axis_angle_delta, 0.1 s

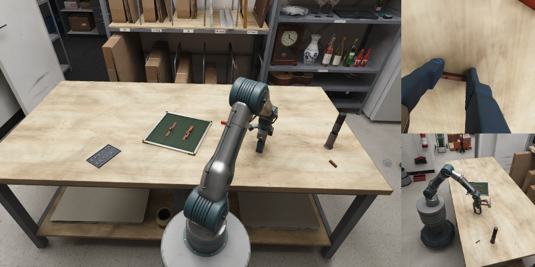R 560 -298 21, 20 -8 -98, 91 -36 22, 45. Base. Camera -472 14 926, 77 2 -63, 3 -100 1

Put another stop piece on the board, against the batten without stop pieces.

position: 0.0 0.0 0.0; gripper: 3.9
